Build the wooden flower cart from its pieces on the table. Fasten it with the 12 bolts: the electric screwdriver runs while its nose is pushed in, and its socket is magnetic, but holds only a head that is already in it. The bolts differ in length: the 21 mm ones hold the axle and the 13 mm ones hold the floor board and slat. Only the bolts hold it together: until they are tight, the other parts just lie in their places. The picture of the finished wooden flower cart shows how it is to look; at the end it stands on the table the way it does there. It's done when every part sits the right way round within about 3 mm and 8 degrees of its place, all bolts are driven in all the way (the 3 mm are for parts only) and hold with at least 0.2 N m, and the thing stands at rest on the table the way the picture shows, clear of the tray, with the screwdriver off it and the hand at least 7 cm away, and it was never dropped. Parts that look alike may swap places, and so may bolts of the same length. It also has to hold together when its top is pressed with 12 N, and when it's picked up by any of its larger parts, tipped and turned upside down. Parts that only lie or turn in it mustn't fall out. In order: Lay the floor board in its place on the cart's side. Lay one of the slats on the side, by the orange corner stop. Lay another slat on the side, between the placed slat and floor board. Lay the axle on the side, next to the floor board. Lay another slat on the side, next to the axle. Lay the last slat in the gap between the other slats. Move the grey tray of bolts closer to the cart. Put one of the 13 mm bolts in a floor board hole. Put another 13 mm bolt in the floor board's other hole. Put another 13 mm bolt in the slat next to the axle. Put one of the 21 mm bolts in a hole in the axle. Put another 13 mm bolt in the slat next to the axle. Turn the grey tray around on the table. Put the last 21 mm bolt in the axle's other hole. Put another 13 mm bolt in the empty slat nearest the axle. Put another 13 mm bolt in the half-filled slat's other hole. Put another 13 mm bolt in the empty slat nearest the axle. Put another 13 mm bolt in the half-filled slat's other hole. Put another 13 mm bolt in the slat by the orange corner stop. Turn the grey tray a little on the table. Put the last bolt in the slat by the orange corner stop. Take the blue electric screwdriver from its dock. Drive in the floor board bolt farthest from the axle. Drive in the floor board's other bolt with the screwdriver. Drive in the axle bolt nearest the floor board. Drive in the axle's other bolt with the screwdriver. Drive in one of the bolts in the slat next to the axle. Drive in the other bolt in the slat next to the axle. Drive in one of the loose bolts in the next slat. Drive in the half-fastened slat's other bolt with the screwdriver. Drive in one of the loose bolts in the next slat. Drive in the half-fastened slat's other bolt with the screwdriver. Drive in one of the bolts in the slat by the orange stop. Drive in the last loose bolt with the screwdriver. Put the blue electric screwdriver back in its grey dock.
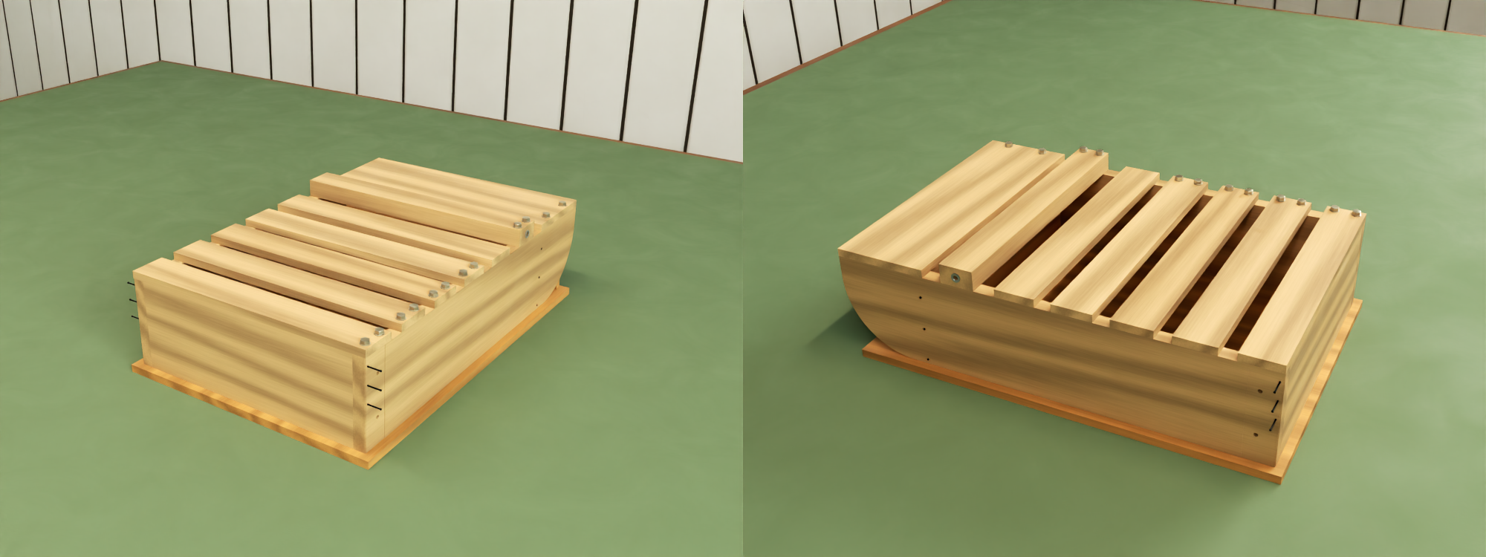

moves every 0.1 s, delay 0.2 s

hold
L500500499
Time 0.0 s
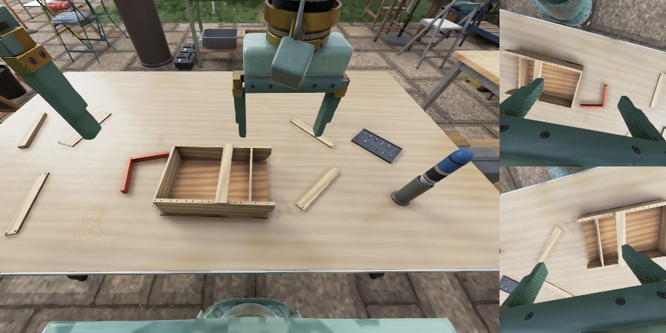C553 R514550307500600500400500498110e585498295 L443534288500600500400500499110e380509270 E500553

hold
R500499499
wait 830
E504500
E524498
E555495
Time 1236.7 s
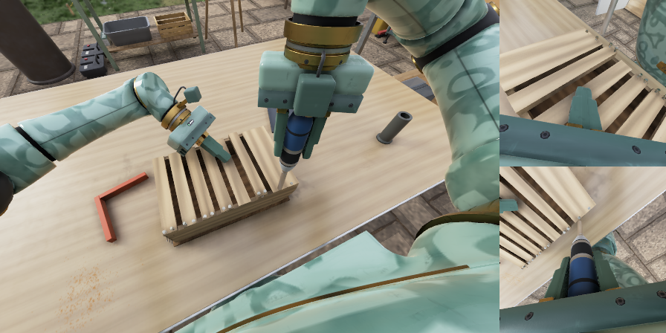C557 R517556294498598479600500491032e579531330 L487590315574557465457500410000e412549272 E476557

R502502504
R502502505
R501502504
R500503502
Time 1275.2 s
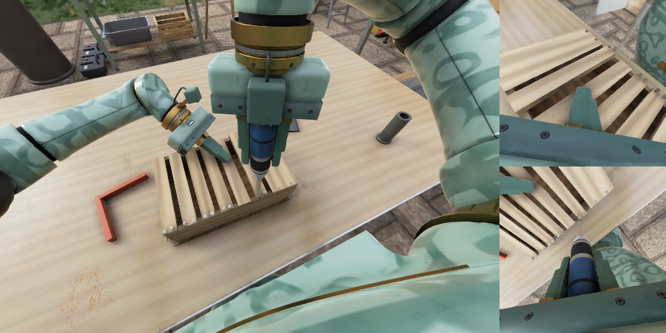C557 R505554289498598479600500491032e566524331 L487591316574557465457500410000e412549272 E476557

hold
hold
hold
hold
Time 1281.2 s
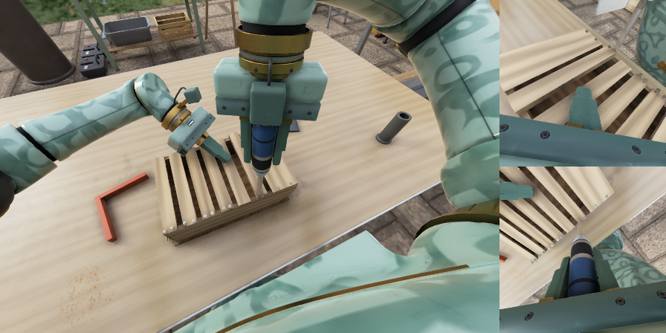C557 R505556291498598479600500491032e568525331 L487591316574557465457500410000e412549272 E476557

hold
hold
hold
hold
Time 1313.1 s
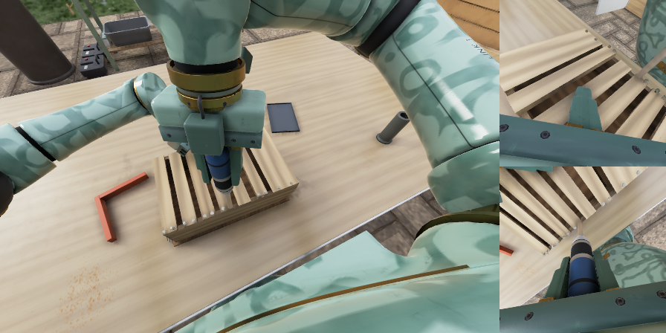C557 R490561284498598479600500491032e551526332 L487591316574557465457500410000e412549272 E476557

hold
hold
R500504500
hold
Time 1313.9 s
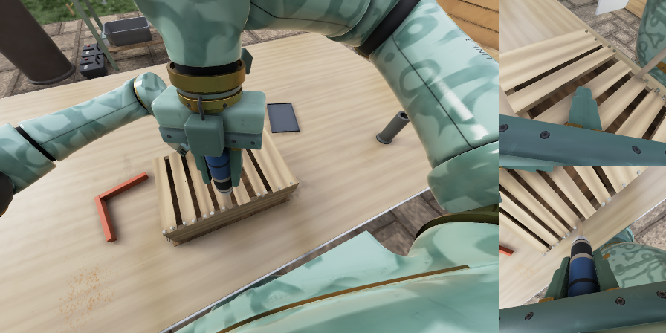C557 R490561284498598479600500491032e551526332 L487591316574557465457500410000e412549272 E476557

R500504501
hold
hold
R500504500
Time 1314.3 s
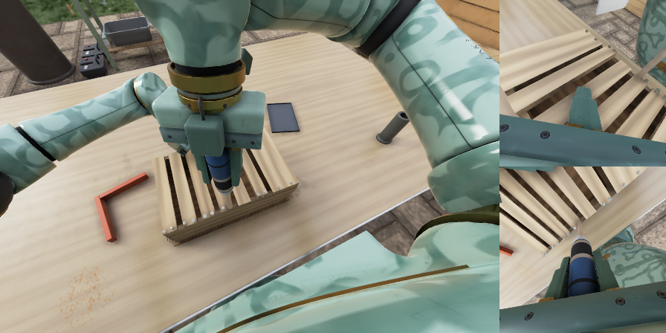C557 R490561285498598479600500491032e551526332 L487591316574557465457500410000e412549272 E476557

hold
R500504501
R500505501
hold
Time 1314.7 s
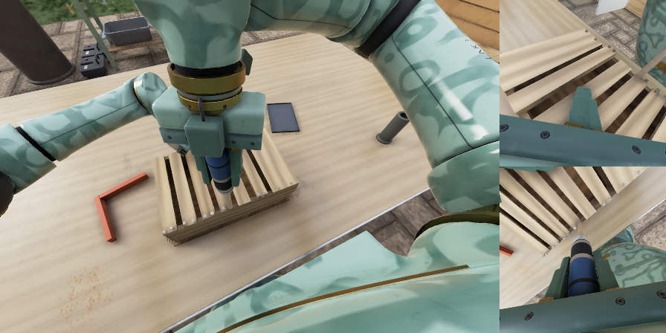C557 R490561284498598479600500491032e551526332 L487591315574557465457500410000e412549272 E476557

hold
hold
hold
hold
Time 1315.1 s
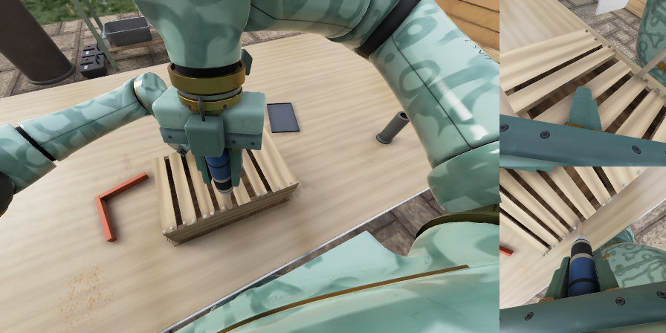C557 R490561285498598479600500491032e551526332 L487591316574557465457500410000e412549272 E476557

Re505488499
hold
hold
hold
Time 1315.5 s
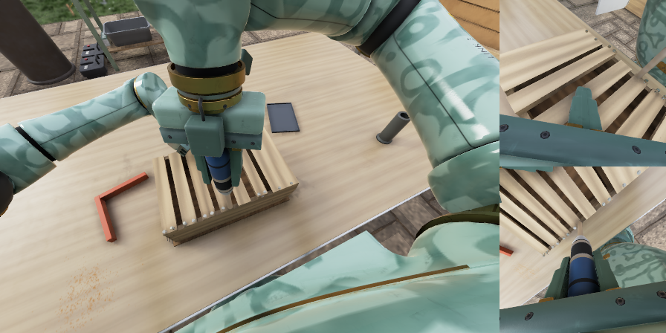C557 R490561285498598479600500491032e553522332 L487591316574557465457500410000e412549272 E476557

R500504501
R500503501
R500501501
R500497501
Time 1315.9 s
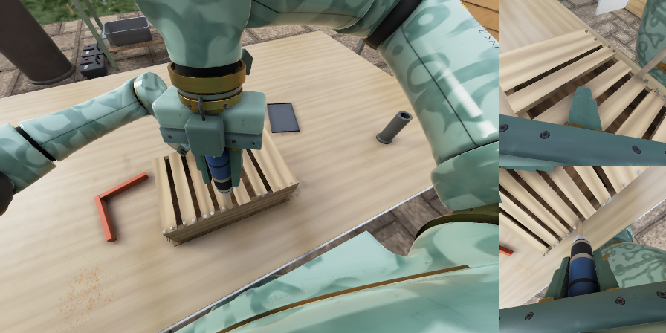C557 R490561285498598479600500491032e553522332 L487590315574557465457500410000e412549272 E476557

R500494500
R500493500
R499490500
R496491498
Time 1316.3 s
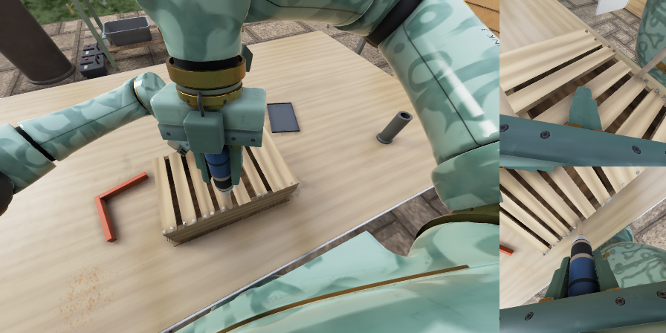C557 R488560284498598479600500491032e550522331 L486591315574557464457500410000e410550272 E476557

R494494496
R493497495
R493499495
R494500496
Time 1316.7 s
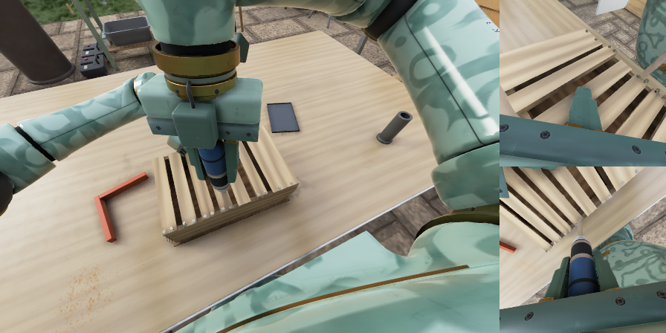C557 R487557283498598480600500491032e547520330 L486591315574557465457500410000e410550272 E476557

R496500497
hold
hold
R500499500
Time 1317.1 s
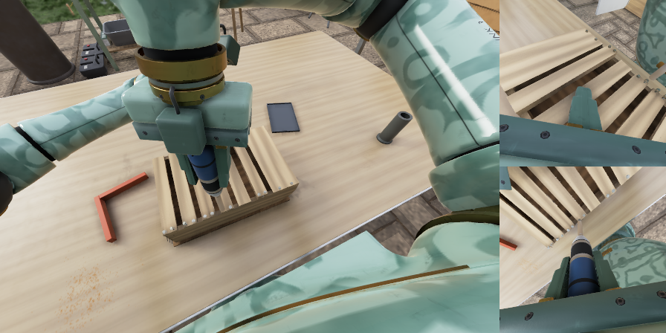C557 R484558281498598480600500491032e545520330 L486591315574557465457500410000e410550272 E476557

hold
hold
hold
hold
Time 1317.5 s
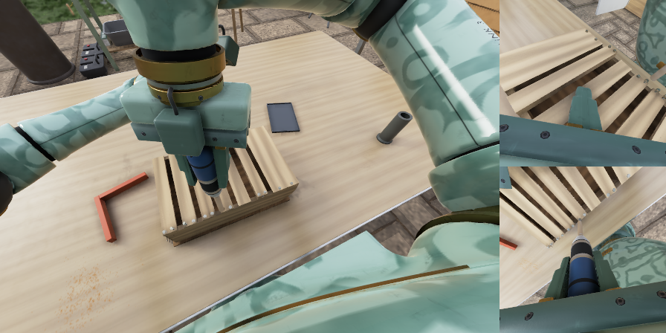C557 R486557281498598480600500491032e547519330 L487590315574557465457500410000e412549272 E476557

hold
hold
hold
hold
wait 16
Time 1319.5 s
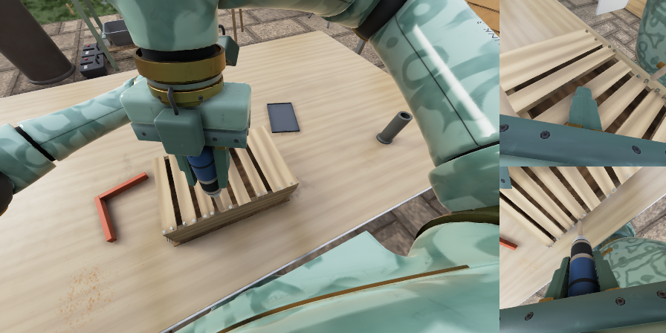C557 R486557281498598480600500491032e547519330 L487590315574557465457500410000e412549272 E476557

hold
hold
hold
hold
hold
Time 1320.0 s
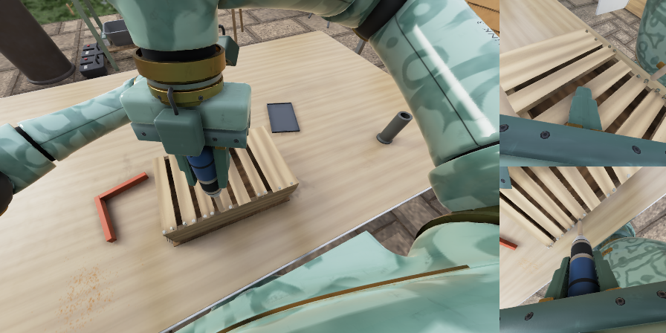C557 R486557281498598480600500491032e547519330 L487590315574557465457500410000e412549272 E476557

hold
hold
hold
hold
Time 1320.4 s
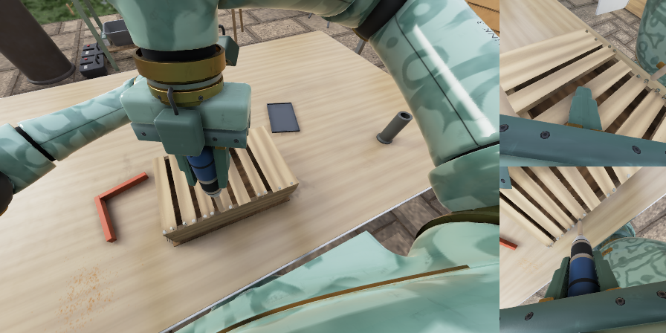C557 R486557281498598480600500491032e547519330 L487590315574557465457500410000e412549272 E476557

hold
hold
hold
hold
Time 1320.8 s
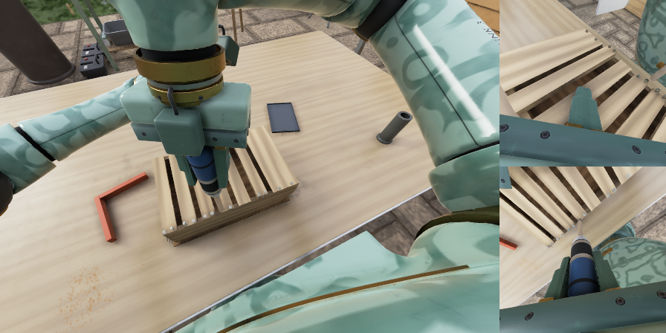C557 R486557281498598480600500491032e547519330 L487590315574557465457500410000e412549272 E476557

hold
hold
hold
hold
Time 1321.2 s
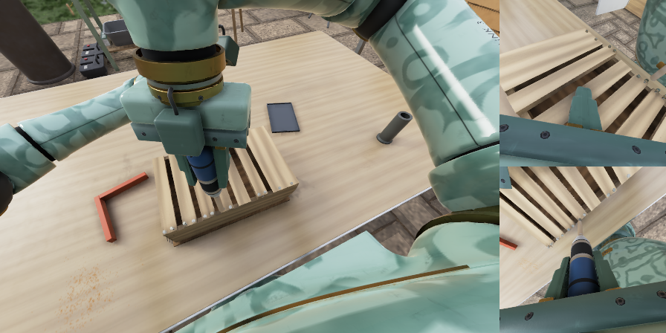C557 R486557281498598480600500491032e547519330 L487590315574557465457500410000e412549272 E476557

hold
hold
hold
hold
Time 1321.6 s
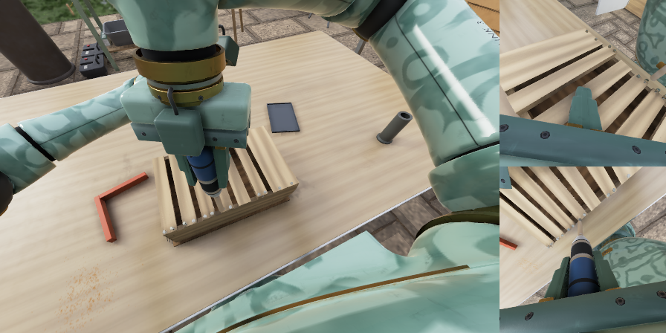C557 R486557281498598480600500491032e547519330 L487590315574557465457500410000e412549272 E476557

hold
hold
hold
hold
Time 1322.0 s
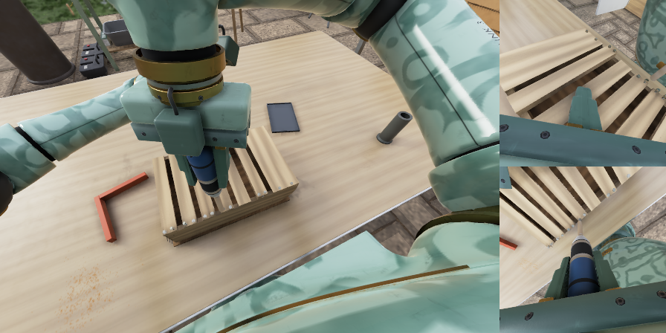C557 R486557281498598480600500491032e547519330 L487590315574557465457500410000e412549272 E476557

hold
hold
hold
hold
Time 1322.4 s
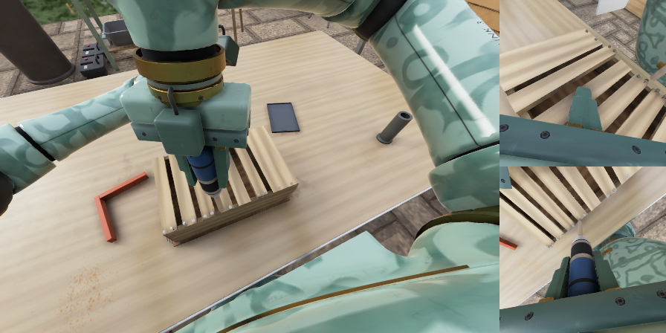C557 R486557281498598480600500491032e547519330 L487590315574557465457500410000e412549272 E476557

hold
hold
hold
hold
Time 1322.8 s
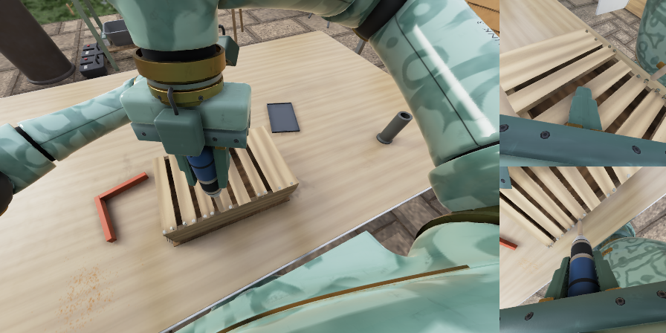C557 R486557281498598480600500491032e547519330 L487590315574557465457500410000e412549272 E476557

hold
hold
hold
hold
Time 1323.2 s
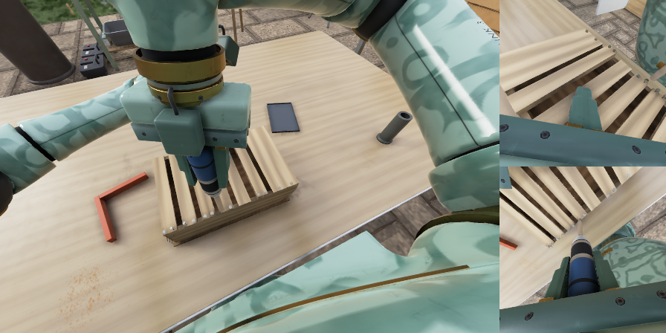C557 R486557281498598480600500491032e547519330 L487590315574557465457500410000e412549272 E476557

hold
hold
hold
hold
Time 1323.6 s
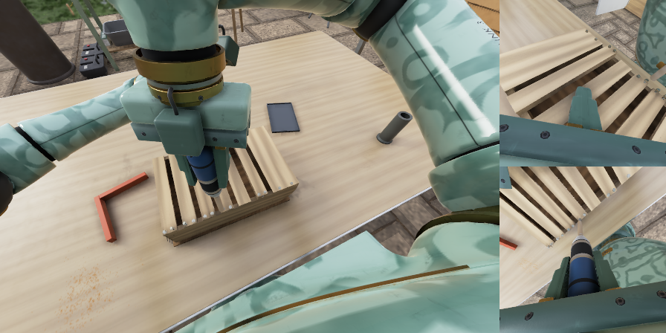C557 R486557281498598480600500491032e547519330 L487590315574557465457500410000e412549272 E476557

hold
hold
hold
hold
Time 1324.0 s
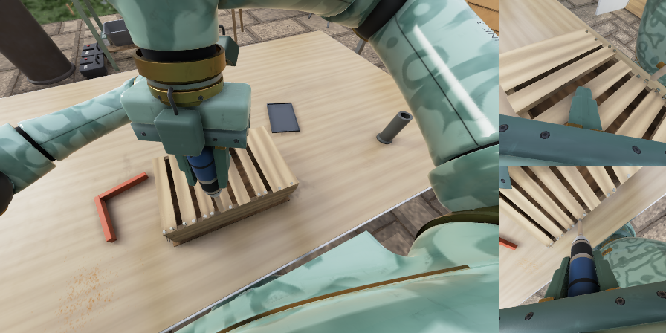C557 R486557281498598480600500491032e547519330 L487590315574557465457500410000e412549272 E476557

hold
hold
hold
hold
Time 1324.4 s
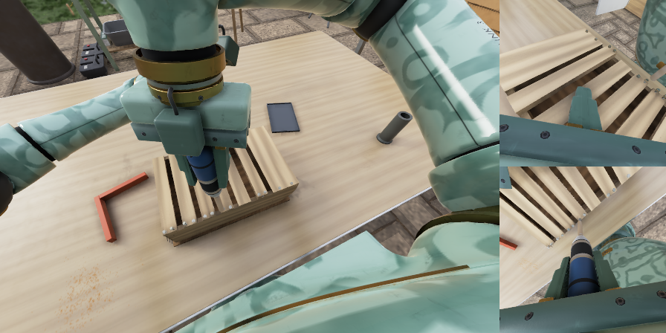C557 R486557281498598480600500491032e547519330 L487590315574557465457500410000e412549272 E476557

hold
hold
hold
hold
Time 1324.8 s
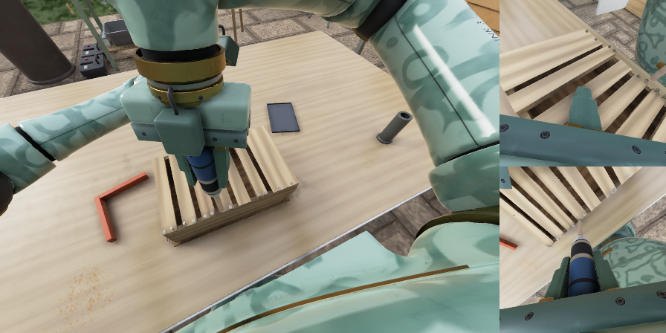C557 R486557281498598480600500491032e547519330 L487590315574557465457500410000e412549272 E476557

hold
hold
hold
hold
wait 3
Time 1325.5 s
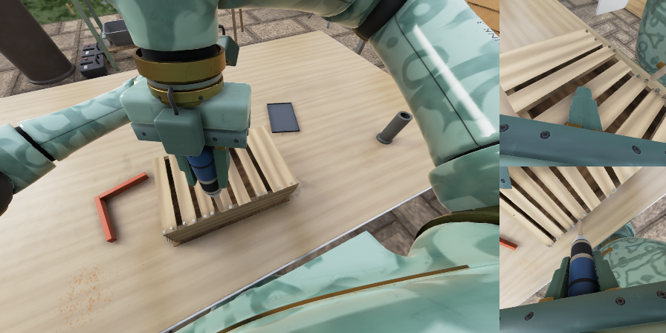C557 R486557281498598480600500491032e547519330 L487590315574557465457500410000e412549272 E476557

hold
hold
hold
hold
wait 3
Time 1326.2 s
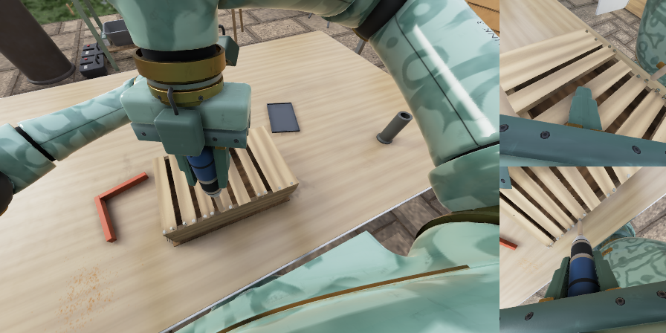C557 R486557281498598480600500491032e547519330 L487590315574557465457500410000e412549272 E476557

hold
hold
hold
hold
hold
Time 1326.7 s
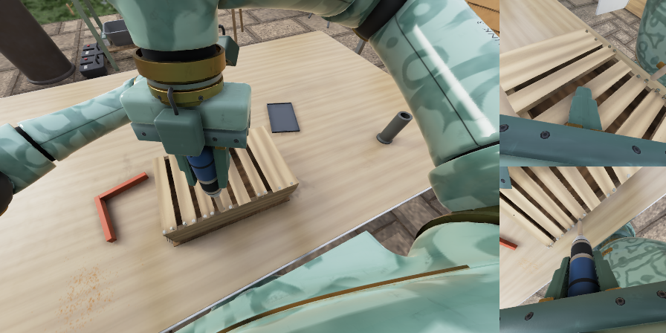C557 R486557281498598480600500491032e547519330 L487590315574557465457500410000e412549272 E476557

hold
hold
hold
hold
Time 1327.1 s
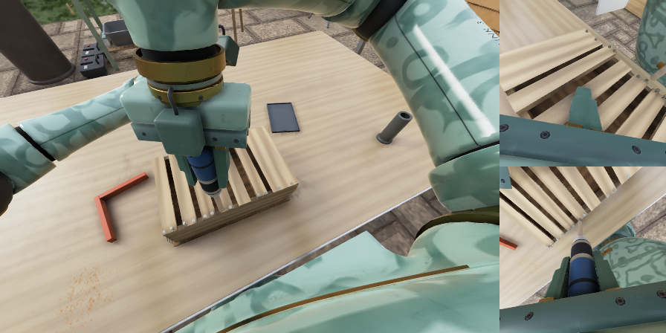C557 R486557281498598480600500491032e547519330 L487590315574557465457500410000e412549272 E476557

R501499501
R501500502
R502500503
R502500503
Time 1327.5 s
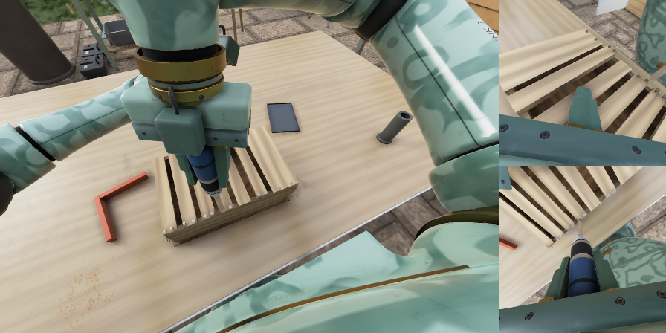C557 R487557282498598480600500491032e547519330 L487590315574557465457500410000e412549272 E476557

R501501502
R500502501
hold
R500501501
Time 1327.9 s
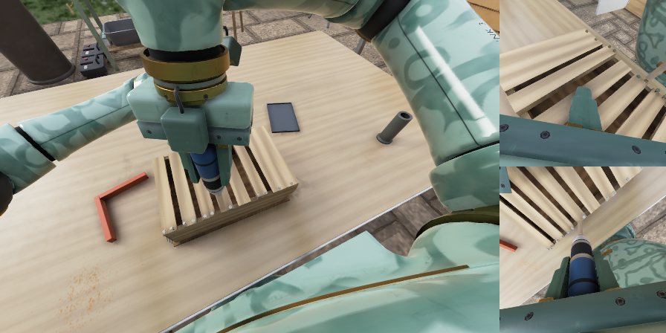C557 R487558283498598480600500491032e548519330 L487590315574557465457500410000e412549272 E476557

R500501500
hold
R500500500
R500501500
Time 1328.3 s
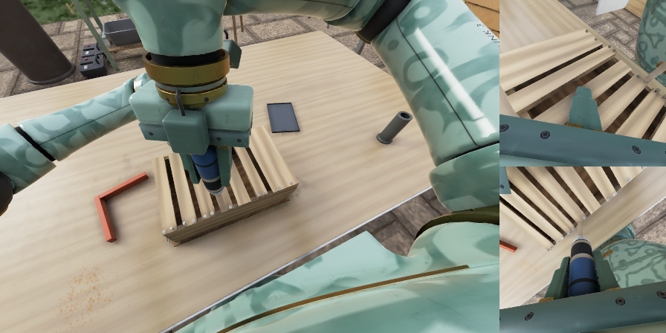C557 R487558283498598480600500491032e548520330 L487590315574557465457500410000e412549272 E476557

hold
hold
hold
hold
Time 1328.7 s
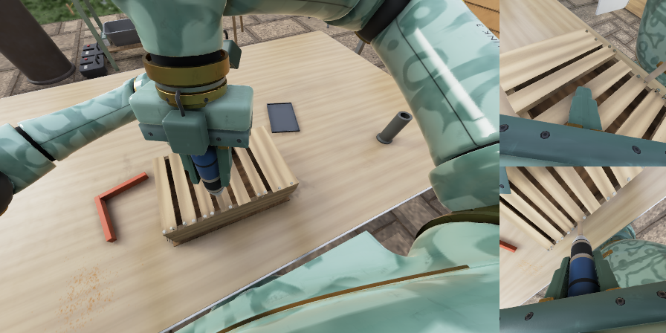C557 R487558283498598480600500491032e548520331 L487590315574557465457500410000e412549272 E476557

hold
hold
hold
hold
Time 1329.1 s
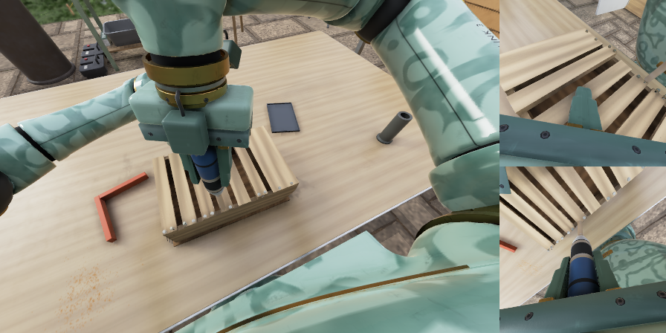C557 R487558283498598480600500491032e548520331 L487590315574557465457500410000e412549272 E476557

hold
hold
hold
hold
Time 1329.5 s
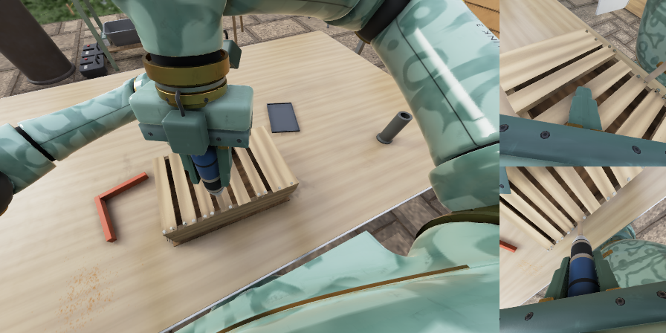C557 R487558283498598480600500491032e548520331 L487590315574557465457500410000e412549272 E476557

hold
hold
hold
hold
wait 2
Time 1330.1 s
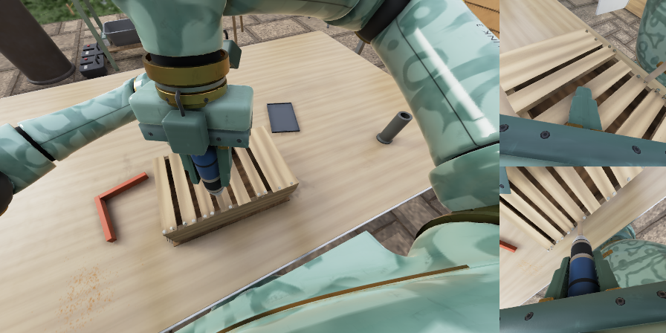C557 R487558283498598480600500491032e548520331 L487590315574557465457500410000e412549272 E476557

hold
hold
hold
hold
hold
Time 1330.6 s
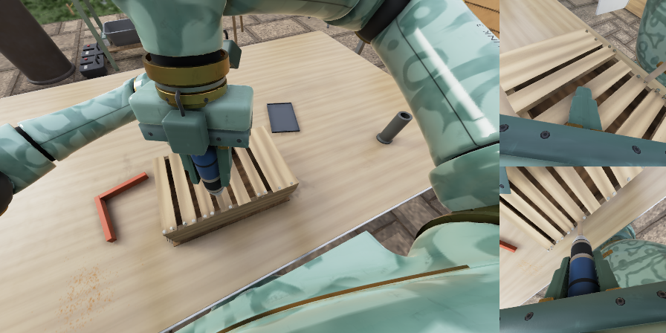C557 R487558283498598480600500491032e548520330 L487590315574557465457500410000e412549272 E476557

hold
R500502500
R500503500
R500504500
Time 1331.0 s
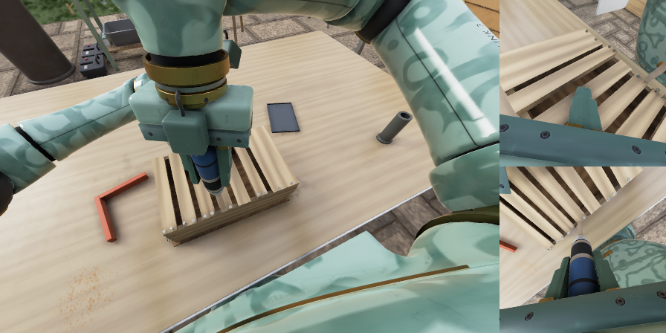C557 R487558283498598480600500491032e548520331 L487590315574557465457500410000e412549272 E476557

hold
hold
R499503500
R499504501
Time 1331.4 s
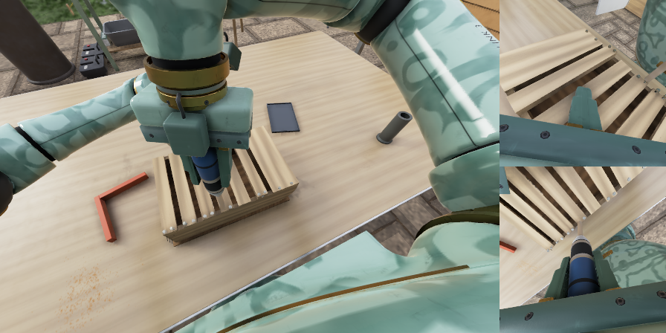C557 R487559283498598480600500491032e548520331 L487590315574557465457500410000e412549272 E476557

hold
hold
R500503500
hold
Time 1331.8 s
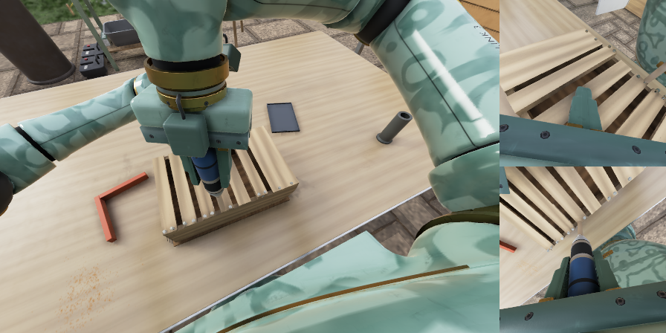C557 R487559283498598479600500491032e548521331 L487590315574557465457500410000e412549272 E476557

R500503501
R500504501
hold
hold
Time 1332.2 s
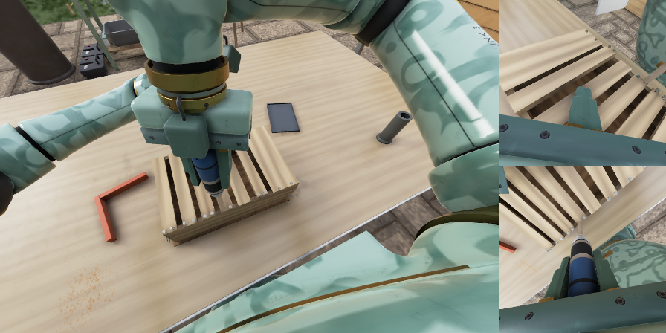C557 R487560283498598479600500491032e548521331 L487590315574557465457500410000e412549272 E476557

hold
R500504501
hold
hold
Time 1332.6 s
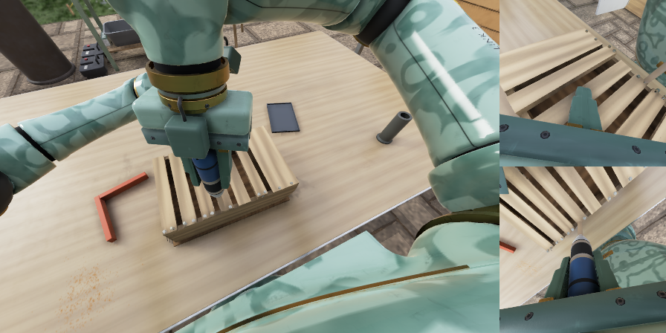C557 R487560283498598479600500491032e548521331 L487590315574557465457500410000e412549272 E476557

hold
R500504500
hold
R500504501
